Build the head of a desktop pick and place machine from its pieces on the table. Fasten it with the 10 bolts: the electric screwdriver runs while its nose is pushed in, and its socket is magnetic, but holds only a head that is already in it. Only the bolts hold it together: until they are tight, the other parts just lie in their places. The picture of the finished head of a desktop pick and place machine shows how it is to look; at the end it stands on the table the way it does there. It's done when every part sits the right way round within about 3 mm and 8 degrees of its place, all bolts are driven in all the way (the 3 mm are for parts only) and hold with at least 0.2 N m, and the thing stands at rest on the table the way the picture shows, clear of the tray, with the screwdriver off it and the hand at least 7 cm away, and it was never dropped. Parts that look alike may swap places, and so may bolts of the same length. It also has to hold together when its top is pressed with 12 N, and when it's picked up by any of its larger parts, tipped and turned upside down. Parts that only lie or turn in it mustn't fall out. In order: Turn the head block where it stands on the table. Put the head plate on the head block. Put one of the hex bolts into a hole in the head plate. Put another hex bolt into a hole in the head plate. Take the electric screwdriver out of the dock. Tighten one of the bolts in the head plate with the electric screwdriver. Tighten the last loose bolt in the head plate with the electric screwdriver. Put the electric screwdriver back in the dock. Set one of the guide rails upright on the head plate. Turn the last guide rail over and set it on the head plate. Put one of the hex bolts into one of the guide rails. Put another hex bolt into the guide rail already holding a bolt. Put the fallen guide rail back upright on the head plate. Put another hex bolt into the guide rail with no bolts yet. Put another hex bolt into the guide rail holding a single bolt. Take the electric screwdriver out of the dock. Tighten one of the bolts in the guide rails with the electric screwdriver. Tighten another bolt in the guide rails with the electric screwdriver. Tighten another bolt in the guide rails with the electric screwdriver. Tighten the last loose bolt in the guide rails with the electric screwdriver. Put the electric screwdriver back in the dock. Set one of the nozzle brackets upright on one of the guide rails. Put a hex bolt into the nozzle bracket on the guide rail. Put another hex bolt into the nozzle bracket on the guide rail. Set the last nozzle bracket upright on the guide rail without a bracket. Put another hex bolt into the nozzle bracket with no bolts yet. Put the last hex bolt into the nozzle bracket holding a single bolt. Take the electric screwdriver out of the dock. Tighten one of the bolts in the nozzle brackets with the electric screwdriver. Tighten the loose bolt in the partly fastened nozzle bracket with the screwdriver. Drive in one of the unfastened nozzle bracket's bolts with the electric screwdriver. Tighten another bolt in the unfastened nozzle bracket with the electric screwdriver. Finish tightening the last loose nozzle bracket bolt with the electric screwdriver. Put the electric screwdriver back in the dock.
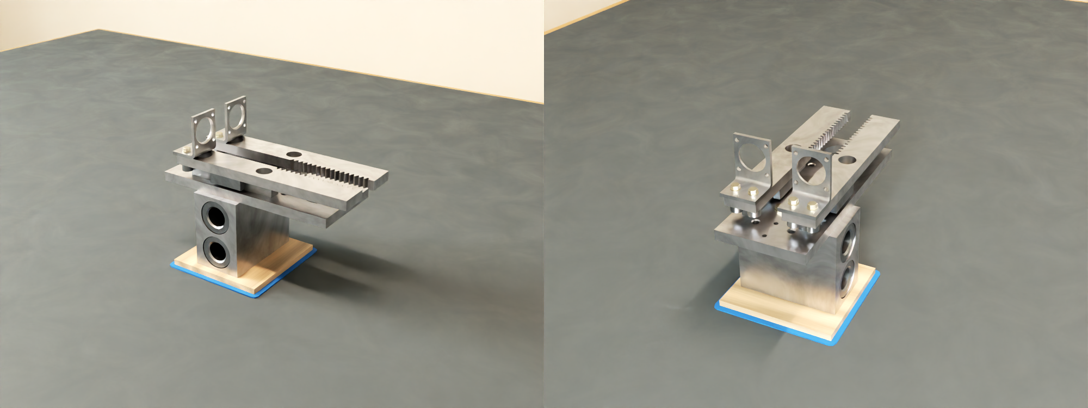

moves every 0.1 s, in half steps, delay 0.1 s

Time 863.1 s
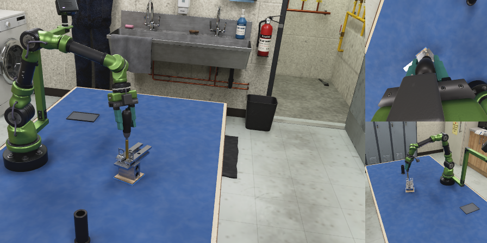C525 R457650550517595474418500443040e372580576

R502500500500474500500
R500500500500472500500
R500500500500472500500
R500500502500472500500
R500500502500472500500
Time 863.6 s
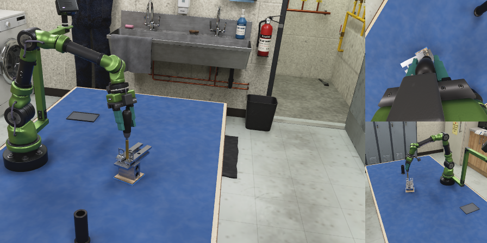C525 R458650550523595479434499425040e369579575

R500500502500472500500
R500500502502472502500
R498500502502470502500
R498500502500470500500
R500500500500472500500
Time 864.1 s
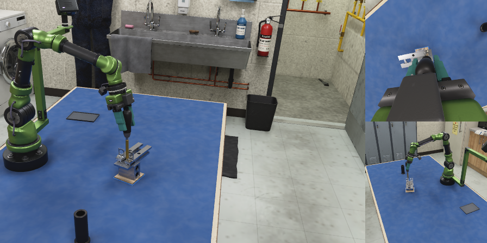C525 R458650550527595486455500411040e368579574

R500500500500472500500
R500500500500472500500
R500498500500472500500
R500498500500472500500
R500500500500472500500
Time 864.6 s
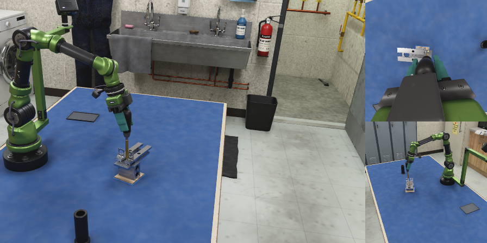C525 R458650550530595493480499402040e367579573

R500500500500472500500
R500500500500478500500
hold
R498502500
R498506500
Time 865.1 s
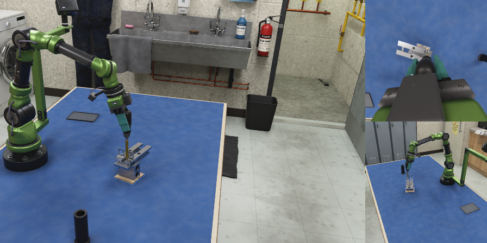C525 R458650551531595499501499400040e367579573

R498508498
R500512500
R500512500
R498514502
hold
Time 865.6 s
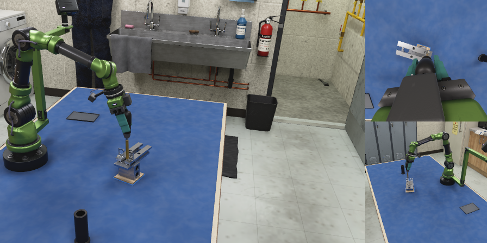C525 R458650551532595499501499400040e367579573

hold
hold
hold
hold
hold
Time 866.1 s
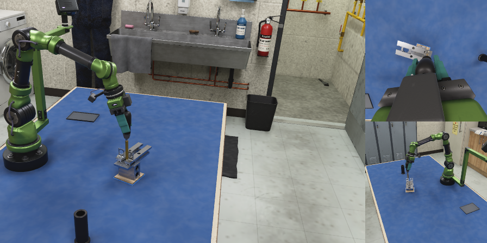C525 R458651551531595499501499400040e367579573

hold
hold
hold
hold
hold
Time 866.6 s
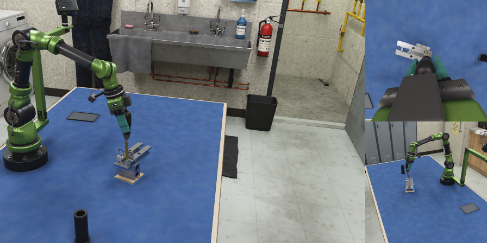C525 R458651551531595499501499400040e367579573

hold
hold
hold
hold
hold
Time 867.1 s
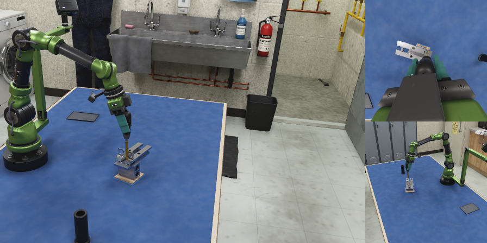C525 R458651551531595499501499400040e367579573

hold
hold
hold
R500508500
R500510500
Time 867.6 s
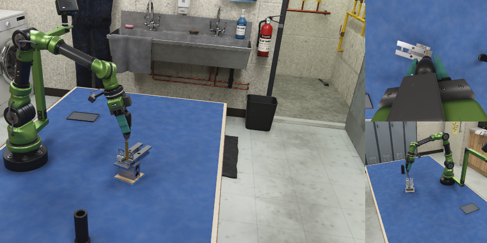C525 R458651551531595499501499400040e367579573

R500514500
hold
R498512500
hold
R500512500
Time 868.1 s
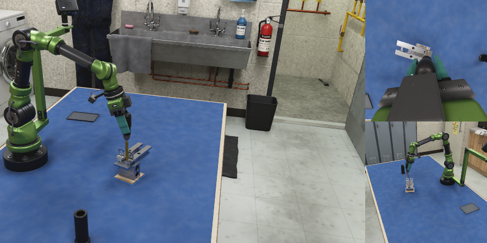C525 R457652551532595499501499400040e367579572

hold
hold
hold
hold
R500510500
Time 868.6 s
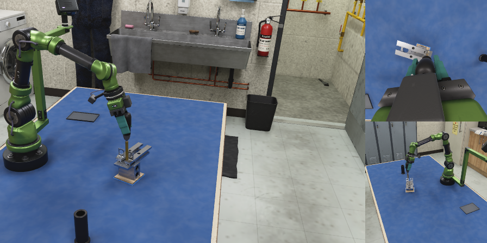C525 R458652551531595499501499400040e367579572

R502510498
hold
R500510500
hold
R500510500
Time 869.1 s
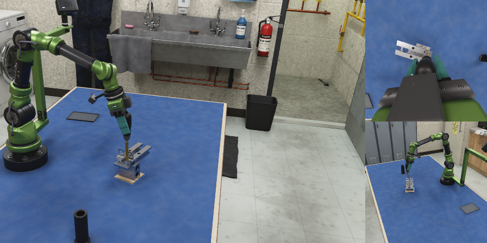C525 R458652550531595499501499400040e367579572

hold
hold
hold
hold
hold
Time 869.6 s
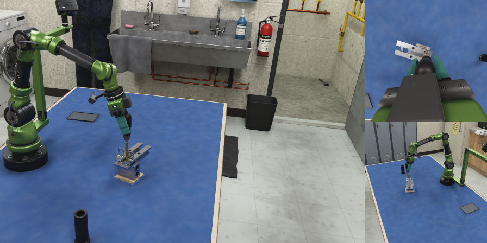C525 R458652550531595499501499400040e367579572

hold
hold
hold
hold
hold
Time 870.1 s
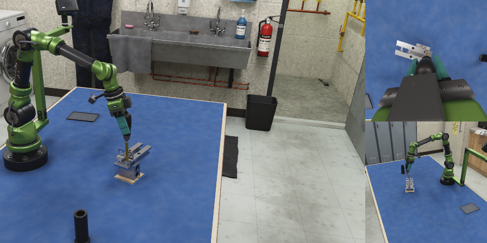C525 R458653550531595499501499400040e367579572

hold
hold
hold
R500510500
hold
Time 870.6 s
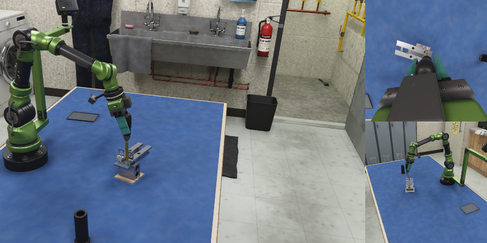C525 R458653550531595499501499400040e367579572

R500510500
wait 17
R498506500
R498498500
R498490500
R500478500
R502468498
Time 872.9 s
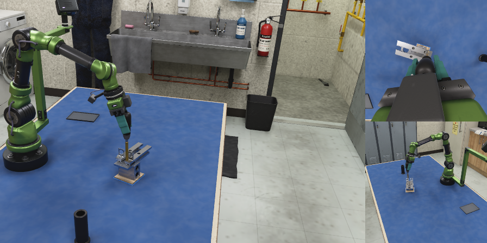C525 R457651550532595499501499400040e367579573

R509466492500500502500
R514474489
R513486491
R507496496
R504500499
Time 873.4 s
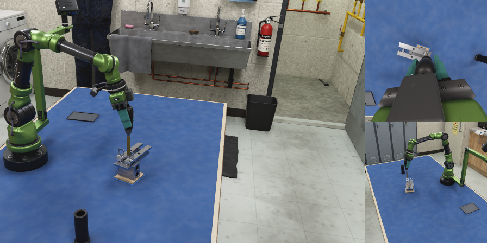C525 R460645549530595500501499400040e369579572

hold
R500498500
hold
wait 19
R500502500
R500512500
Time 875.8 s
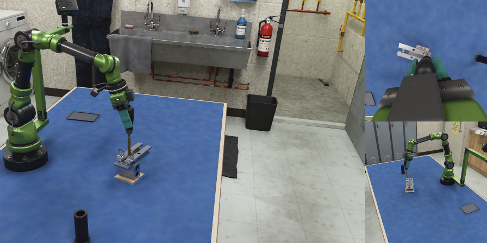C525 R460645549531595499501499400040e369580572

R500518500
R500518500
R500514500
R502510500
R502506500500506500500
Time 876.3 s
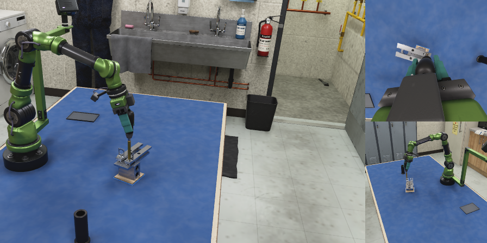C525 R460650549531595499501499400040e370580571

R498506502500516500500
R498506502500524500500
R498506500502528500500
R498506500502530500500
R500506500502530500500
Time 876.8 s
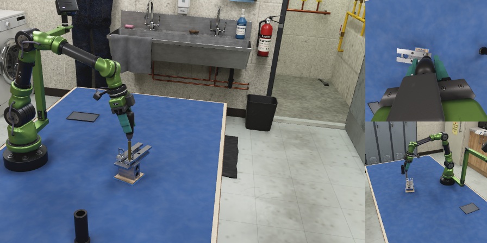C525 R460650548531595492479499402040e369579573

R502506502502528502500
R502506502502528502500
R501506504500530500500
R498506502502530500500
R498506502502528500500
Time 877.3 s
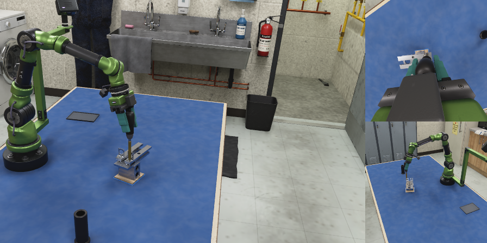C525 R461650549527595485456498410040e370580574

R498506502502528500500
R498506502502530500500
R498504500502530500500
R498504502502528500500
R500502502502528500500
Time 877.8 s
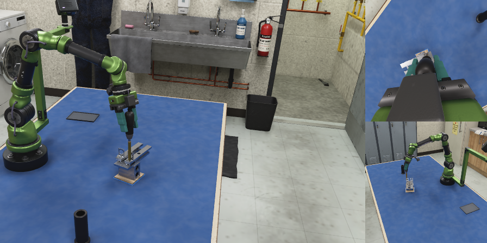C525 R460650548523595478431499427040e372580575

R500502502502528500500
R500502502502530500500
R500504502502524500500
R500506502
R500508502
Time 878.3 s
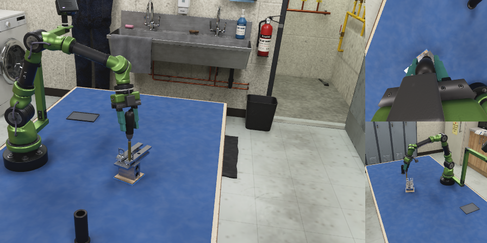C525 R460650548517595473418499443040e375581576

R498510502
R500512502502500500500
R500512502
R502512502
R500514502
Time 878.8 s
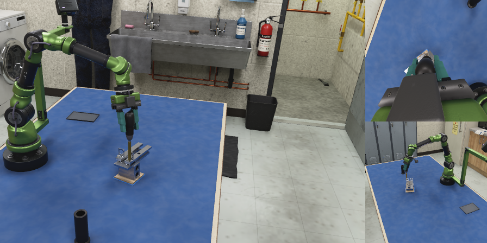C525 R460651548517595473418499443040e375581576

R500514502
hold
hold
hold
R498514500
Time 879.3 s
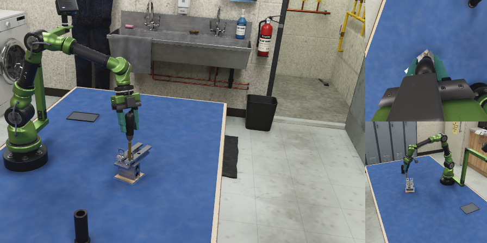C525 R460652548518595473417500444040e375581576

hold
R498514500
hold
R498514502
hold
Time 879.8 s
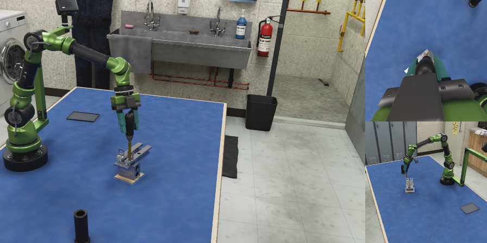C525 R460652548518595474417500444040e375581576

hold
R498514500
hold
hold
R498514502
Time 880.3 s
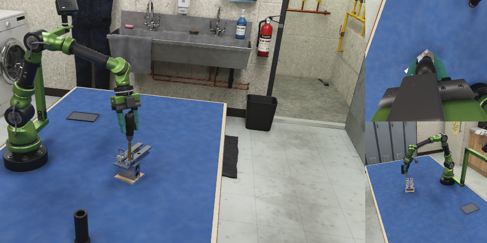C525 R460652549518595474418500443040e375581576

R498514502
hold
R500516498
hold
hold
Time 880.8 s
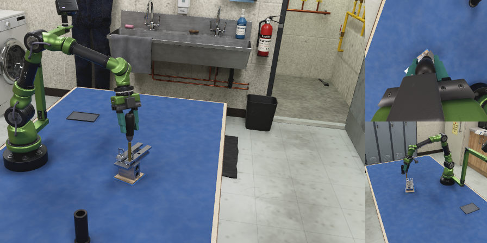C525 R460652549518595474417500444040e375581576

hold
hold
hold
hold
hold
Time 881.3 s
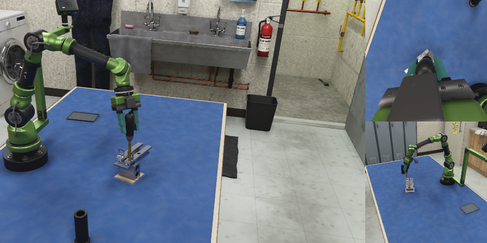C525 R460652549518595474418500443040e375581576

hold
hold
hold
hold
hold
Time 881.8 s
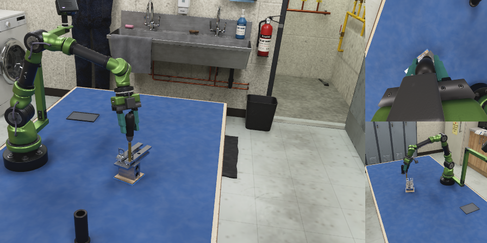C525 R460652549518595474417500444040e375581576

hold
hold
hold
hold
hold
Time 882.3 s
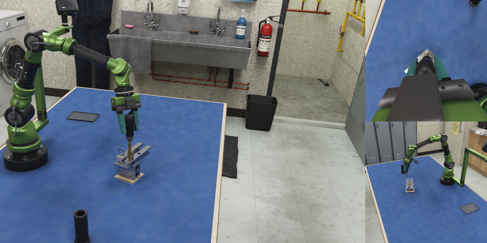C525 R460653549518595474417500444040e375581576

hold
R498512500
hold
hold
hold
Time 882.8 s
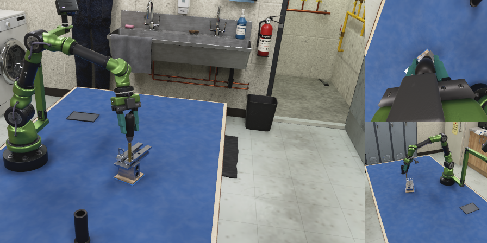C525 R460653549518595474418500443040e375581576

hold
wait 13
R498506498
R496498501
R496486501
R498476502
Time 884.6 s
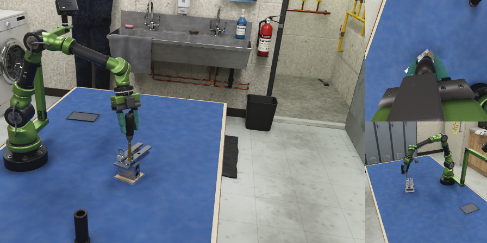C525 R460652549518595474417500443040e375581576

R493466504
R479470506
R467478509500500500500
R459488510
R464496511
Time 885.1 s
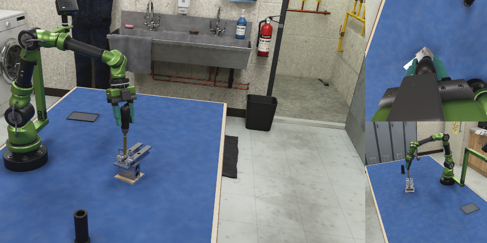C525 R454646551517595474417500444040e368579577

R477498509
R489498504
hold
hold
hold
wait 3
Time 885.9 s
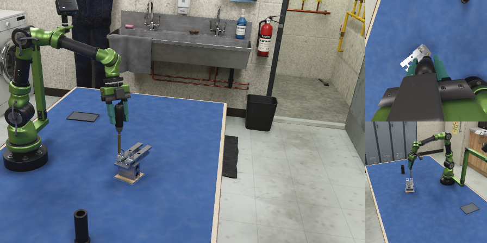C525 R450645552517595474417500444040e364578577

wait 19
R500500500
R503506504
R504510507502500500500
R504512509502500498500
R506512507
R503510504
R500506500
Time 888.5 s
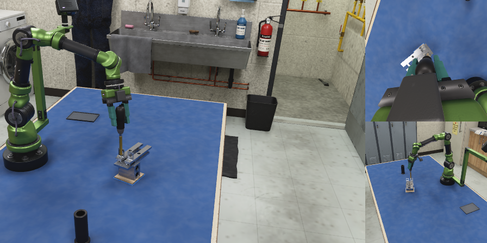C525 R451648553518595475417501444040e365578577

R500504500
R500502500
hold
R500500502
hold
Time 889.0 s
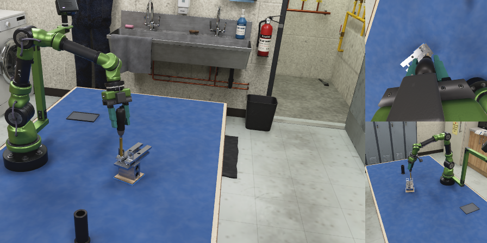C525 R451650554518595475417501444040e366578577

hold
R500502500
R498502498
hold
hold
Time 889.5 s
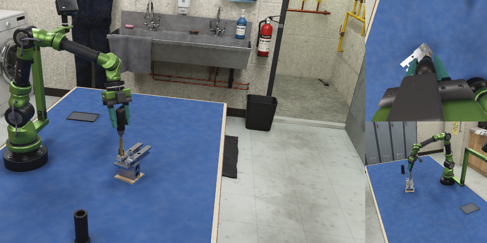C525 R451650554518595475417501444040e365578577

R500502498
R501502496
R502502498
R500502500
hold
